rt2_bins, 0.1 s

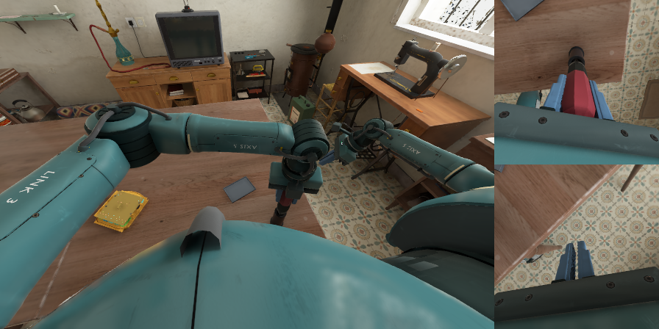R 467 -399 93, 23 41 -88, 87 -50 0, 6. L 294 -163 190, -1 0 -100, -34 -94 0, 33. Base. Camera 104 -15 598, 62 -12 -77, -20 -98 0

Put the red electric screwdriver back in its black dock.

0 128 128 128 128 128 128 236 128 128 128 128 128 128 255 128 128 128
